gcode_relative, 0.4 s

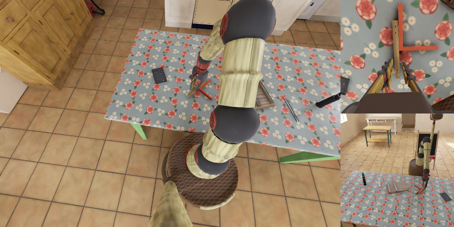R 509 -178 822, -2 5 -100, -91 -42 0, 27. Base. Camera 33 170 1623, 38 -13 -91, -31 -95 0

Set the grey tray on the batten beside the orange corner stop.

G91 G1 X0.4 Y-0.6 Z3.3
